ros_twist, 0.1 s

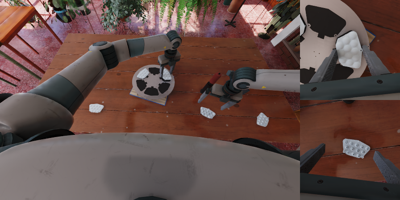R 397 -364 94, 0 0 -100, -30 -95 0, 128. L 626 -91 89, 0 0 -100, 42 -91 0, 65. Base. Camera 117 0 705, 43 2 -90, 5 -100 0

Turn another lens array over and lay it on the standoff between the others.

right_twist: {linear: {x: -0.027, y: -0.036, z: -0.077}, angular: {x: 0.03, y: -0.01, z: -0.26}}
right_gripper: {position: 0.128}
left_twist: {linear: {x: 0.000, y: 0.000, z: 0.000}, angular: {x: 0.00, y: 0.00, z: 0.00}}
left_gripper: {position: 0.055}
cmd_vel: {linear: {x: 0.000, y: 0.000}, angular: {z: 0.00}}
